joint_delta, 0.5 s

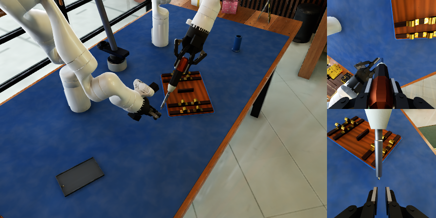R joints -47 39 -35 124 -37 31 128, 433 -268 868, 15 62 -77, 97 -24 1, 14. L joints 43 35 19 79 -49 67 49, 464 -124 1022, -14 -56 -82, 81 41 -42, 30. Camera 875 -877 1617, -40 60 -70, 83 55 0

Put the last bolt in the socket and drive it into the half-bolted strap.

R473435569478581587460500 L511419510557612519699470
